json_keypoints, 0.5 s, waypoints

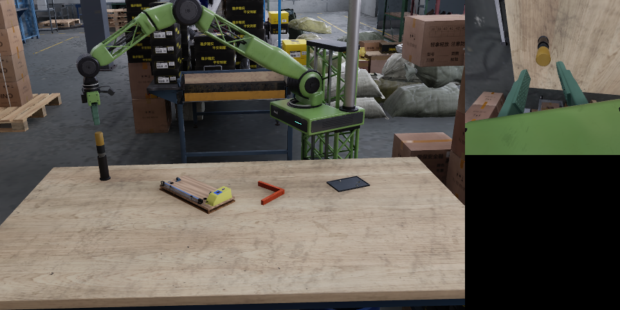R 1057 -78 262, -1 -1 -100, 9 100 -1, 50. Base. Camera 1346 1906 845, -39 -84 -37, -90 43 -3
{"arm": {"points": [1057.6, -77.4, 382.0, 1053.6, -112.9, 262.2, 1059.9, -43.3, 261.7]}, "base": [0.0, 0.0, 0.000]}

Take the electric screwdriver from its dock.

{"arm": {"points": [1057.2, -75.3, 362.7, 1053.1, -111.0, 243.0, 1059.5, -41.4, 242.5]}, "base": [0.3, -0.1, 0.000]}
